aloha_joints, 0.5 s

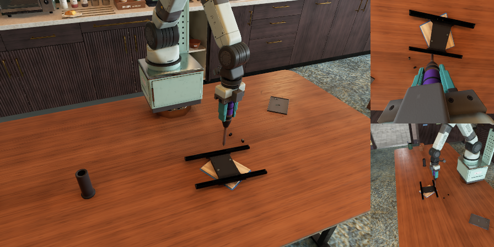R joints -11 31 6 116 -6 34 5, 414 81 962, 0 -1 -100, 26 -97 0, 37. Camera 1099 -329 1505, -76 28 -59, 35 94 -1
[-0.185, 0.541, 0.097, 2.017, -0.097, 0.596, 0.085, 0.39]

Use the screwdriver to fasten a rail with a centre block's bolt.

[-0.185, 0.543, 0.096, 2.017, -0.098, 0.592, 0.086, 0.00]
